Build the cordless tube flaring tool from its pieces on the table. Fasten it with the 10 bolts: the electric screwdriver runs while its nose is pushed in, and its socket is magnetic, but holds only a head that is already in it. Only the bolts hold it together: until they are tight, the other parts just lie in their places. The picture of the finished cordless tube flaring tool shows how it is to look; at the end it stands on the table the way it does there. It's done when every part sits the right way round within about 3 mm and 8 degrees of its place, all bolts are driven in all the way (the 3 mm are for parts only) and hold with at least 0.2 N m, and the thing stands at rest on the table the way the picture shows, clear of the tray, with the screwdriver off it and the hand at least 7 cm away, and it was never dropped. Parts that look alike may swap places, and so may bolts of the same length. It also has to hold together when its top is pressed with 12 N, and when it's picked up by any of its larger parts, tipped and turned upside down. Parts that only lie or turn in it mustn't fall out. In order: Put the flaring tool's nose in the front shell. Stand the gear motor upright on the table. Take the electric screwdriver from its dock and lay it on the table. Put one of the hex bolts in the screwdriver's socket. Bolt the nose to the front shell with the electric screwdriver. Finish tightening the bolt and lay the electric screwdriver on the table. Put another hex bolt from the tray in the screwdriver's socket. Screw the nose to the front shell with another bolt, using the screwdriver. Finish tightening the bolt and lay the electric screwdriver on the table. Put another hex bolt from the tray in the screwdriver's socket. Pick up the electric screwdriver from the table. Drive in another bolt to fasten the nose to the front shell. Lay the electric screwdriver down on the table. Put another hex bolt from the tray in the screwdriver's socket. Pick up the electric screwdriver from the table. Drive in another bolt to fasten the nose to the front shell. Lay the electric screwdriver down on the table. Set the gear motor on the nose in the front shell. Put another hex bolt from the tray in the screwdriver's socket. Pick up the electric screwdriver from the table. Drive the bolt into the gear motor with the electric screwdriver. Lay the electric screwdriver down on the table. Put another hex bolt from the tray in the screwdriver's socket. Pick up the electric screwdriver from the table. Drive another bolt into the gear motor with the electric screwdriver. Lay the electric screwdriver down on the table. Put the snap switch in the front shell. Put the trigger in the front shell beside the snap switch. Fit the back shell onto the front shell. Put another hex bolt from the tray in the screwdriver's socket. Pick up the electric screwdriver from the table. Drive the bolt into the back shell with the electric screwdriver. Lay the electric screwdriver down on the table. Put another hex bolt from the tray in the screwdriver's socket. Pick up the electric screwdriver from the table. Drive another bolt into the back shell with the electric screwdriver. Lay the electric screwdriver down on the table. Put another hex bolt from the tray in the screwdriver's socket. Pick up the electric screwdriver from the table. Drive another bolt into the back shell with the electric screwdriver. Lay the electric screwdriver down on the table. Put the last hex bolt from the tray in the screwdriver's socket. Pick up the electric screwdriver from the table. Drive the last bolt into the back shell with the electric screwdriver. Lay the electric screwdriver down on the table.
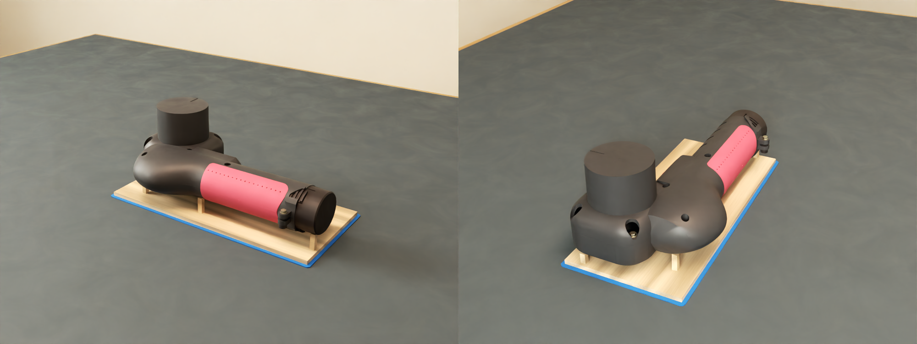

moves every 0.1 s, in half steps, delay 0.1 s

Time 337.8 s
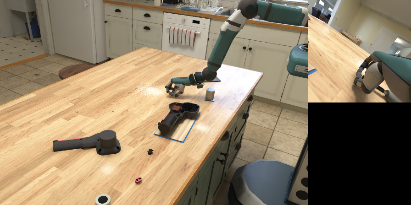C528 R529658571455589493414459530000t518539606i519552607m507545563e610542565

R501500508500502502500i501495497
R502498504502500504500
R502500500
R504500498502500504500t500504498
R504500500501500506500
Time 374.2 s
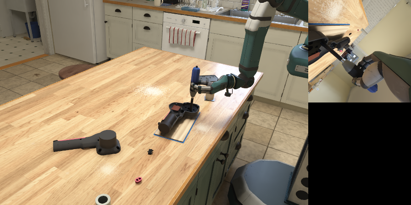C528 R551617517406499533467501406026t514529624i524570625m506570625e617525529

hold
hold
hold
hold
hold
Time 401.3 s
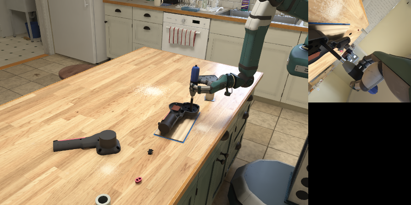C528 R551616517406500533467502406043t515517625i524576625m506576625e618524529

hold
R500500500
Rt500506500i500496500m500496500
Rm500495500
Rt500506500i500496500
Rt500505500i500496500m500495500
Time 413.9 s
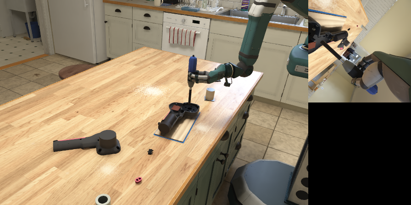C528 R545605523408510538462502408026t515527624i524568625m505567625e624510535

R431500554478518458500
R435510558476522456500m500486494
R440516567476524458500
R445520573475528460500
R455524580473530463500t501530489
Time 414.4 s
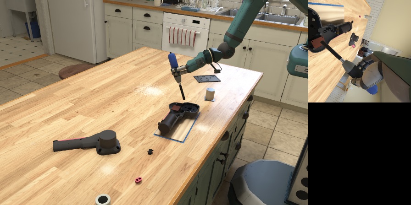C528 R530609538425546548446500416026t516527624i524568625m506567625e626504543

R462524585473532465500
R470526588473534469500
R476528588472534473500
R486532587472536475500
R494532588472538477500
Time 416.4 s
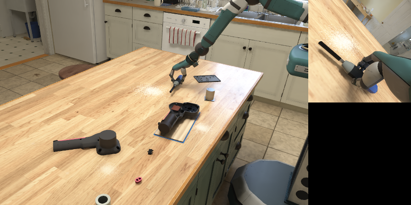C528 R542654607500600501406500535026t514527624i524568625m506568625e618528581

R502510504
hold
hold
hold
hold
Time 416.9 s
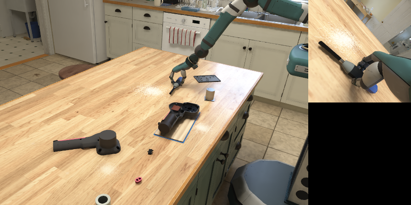C528 R542657608501600501407500535026t514527624i524568625m506568625e617531582

R500498500
hold
hold
R500500500t502517495i499492498m500491497
Rt500502500i500499500m500499500
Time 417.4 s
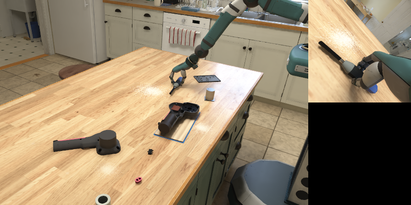C528 R542657608500600501406500535026t514526624i524568625m506568625e617531582

Rt500498500i500502500m500502500
Rt500497500i500504500m500504500
Rt500491500i500510500m500509500
Rt501483499i500516500m500516500
Rt501487500i500511500m500511500
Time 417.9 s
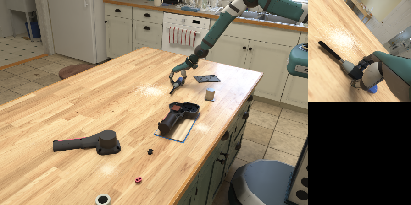C528 R542657608500600501406500535046t515517625i524578625m507578626e617531582

Rt501493500
Rt500499500
hold
Rt500501500
hold
R500488500
R502462500
R502446500
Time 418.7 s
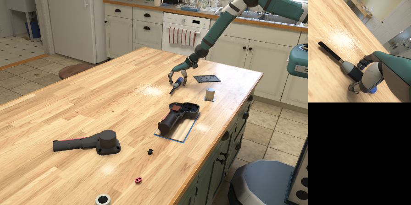C528 R542655608500600501406500535058t515510624i524583625m507583626e617531582

R500450500
R500468498
hold
R500496500
hold
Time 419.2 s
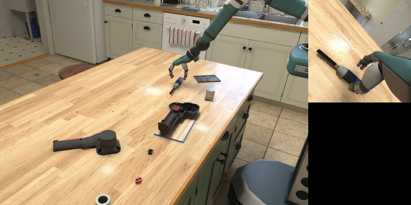C528 R542646607500600501406500535058t515510624i524583625m507583626e620523581

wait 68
Rt500498500i499503500m500496499
Rt500492501i497510501m499479490
Rt500484500i495513501m499465471
Rt500481498i494518498m500467456
Rt500485498i494513498m501481464
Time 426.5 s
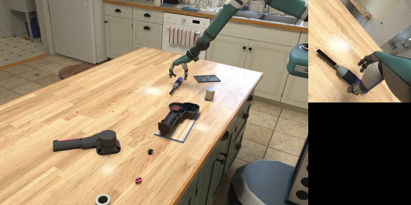C528 R542646607500600501406500535061t515499625i520595626m504554606e620523581

Rm501494481
Rm500498493
Rm500500495
hold
hold
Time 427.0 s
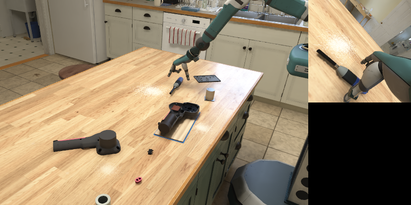C528 R542646607500600501406500535071t515488623i516605624m506543576e620523581

R502498500
R513488509500502500500
R528478523500506500500t500511501i500495501
R548478542500512502500t500516500i499488501
R563486556498518502500t500515499i500487501
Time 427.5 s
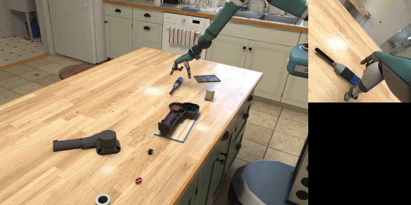C528 R546643610500600501408500538063t515493624i516601625m506543575e621520582

R575490563498522502500t500511493i500492499
R577492561498522504500t500512486i500491490
R579494561498522504500t500511485i500489484
R581498559498524502500t501512489i501490484
R583498562498524502500t501512494i501491490
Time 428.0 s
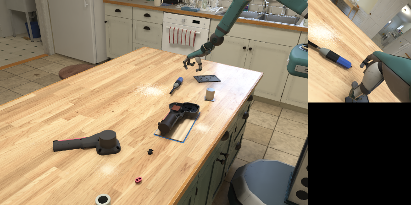C528 R565641625497600499417498555032t516515610i515580614m506543575e629513590

R585496562498524504500t501511498i501490497
R585492562498524504500t501511499i501490499
R583492560498526504500t501503501i501496500
R581494557498526504500t500499499i501497498m500500498
R579498555498524504500t501506496i502490495m500500497
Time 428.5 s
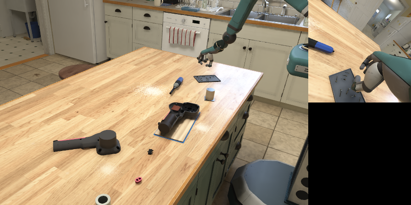C528 R586640640492600498431497572012t517528607i517569608m506543574e639508598

R568504546500520502500t501514493i503484492m500500497
R557510537500516502500t502516493i503484493m500500497
R540516526500510500500t502513495i502489496m500500497
R527520516500506500500t501506499i500495501m500500497
R513514507t499491505i498509506m500500504
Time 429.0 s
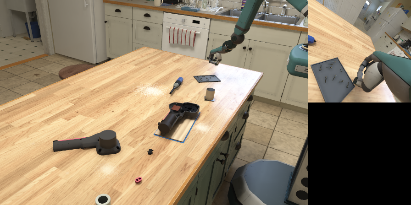C528 R601642649490599498443496582000t519541602i520553602m506543569e646509606

R508506503500502500500t499490505i497509506
Rm500500502
Rm500501502
R500500502i500501500
Rm500500502
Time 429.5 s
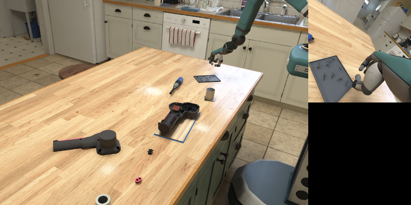C528 R602643650490599498443496582006t517532606i518562608m506544574e646509606

hold
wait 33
R496506496500496498500t500497500i500502500
R493518489500492496500
R487536483501488492500t500498500
R484550476501482488500
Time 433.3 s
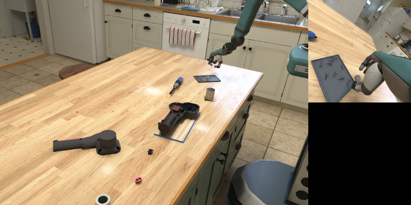C528 R600647648493600498439498579010t517529606i518564608m506543575e644512607

R480560472501480488500
R482562472501482490500
R490554479501486492500
R495536488
R498520496
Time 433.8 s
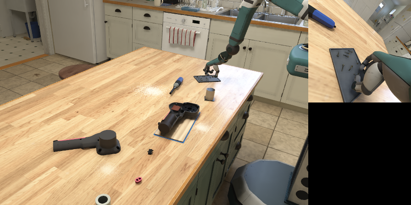C528 R597661642502600498429503570010t517529607i518565608m506543575e637523608

R500510498
R502504500
Ri499501500
Rt500505500i500496501
hold
Ri500496501
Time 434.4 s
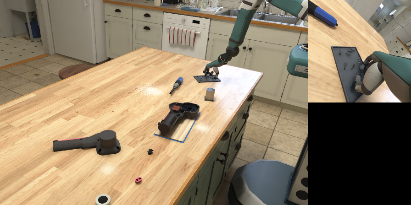C528 R597662642502600498429502571009t517530607i518564607m506543575e637524608

Ri500495500
Rt500501500i501495500
Rt500502500i501495500
Rt500502500i500495500
Rt500503500i500496501
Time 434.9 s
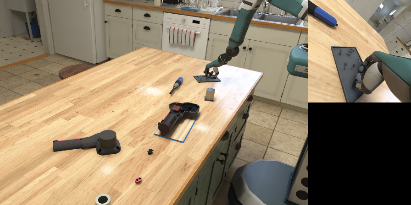C528 R597662642502600498429502571001t517535607i519557608m506543574e637524608

Rt500503500i500496501
Rt500503499i500497500
Rt500503500
Rt500504500
Rt500501500
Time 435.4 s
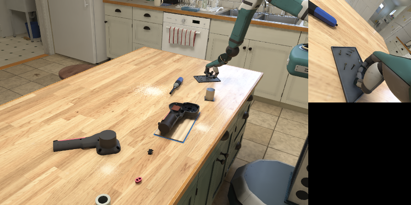C528 R597662642502600498429502571000t518538606i519552608m506543574e637524608

R500504500t500501499i500498499m500500499
R500504500m500500498
Rt500501500i500499500m500500499
Rt500499500i500502500m500500501
Rt500497500i499504500
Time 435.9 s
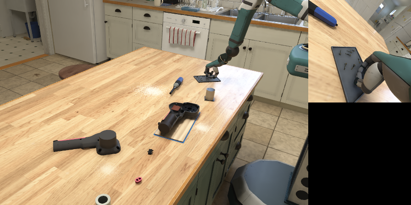C528 R597662642502600498429502571000t517539606i519552607m506543573e637524608

Rt500494501i499506500
Rt500493500i498510501
Rt500493501i498510502
Rt501494501i499508502
Rt500504500i500499501
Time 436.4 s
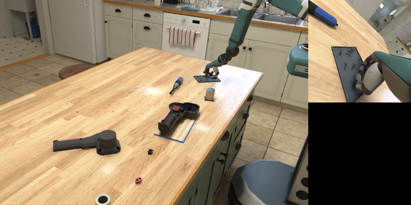C528 R597662642502600498429502571004t517532606i518560607m506543574e637524608

Rt500505500i500497501
Ri500496501
Rt500503499i500496500
Ri500495500
hold
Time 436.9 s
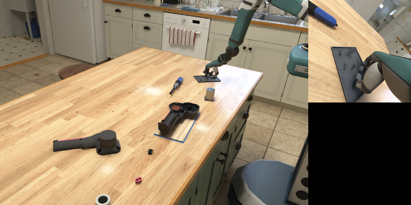C528 R597662642501600498429502571001t518535607i518558608m506543574e637524608

Rt500502500i500496501
Ri500496501
Rt500502500i500496500
Rt500503500
Rt500504500
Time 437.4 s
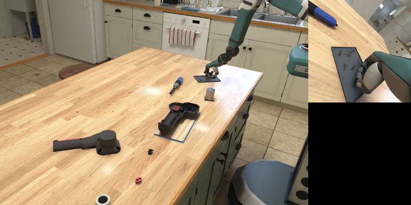C528 R597662642501600498429502571000t518538606i519552607m506543574e637524608

Rt500499500i500499500
Rt500501499i500498499m500500499
Rt501502498i501496498m500500497
hold
Rm500500497
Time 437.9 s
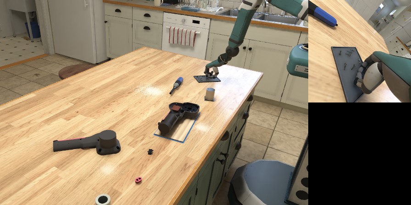C528 R597662642502600498429502571000t518538606i519552607m506543573e637524608

Rm500500497
Rm500500497
Rm500500497
Rm500500497
Rm500500497
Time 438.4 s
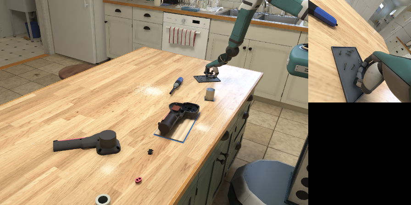C528 R597662642502600498429502571000t518538606i520551607m506543568e637524608

Rm500501498
R502500498m500501498
R502498500
hold
R500494502
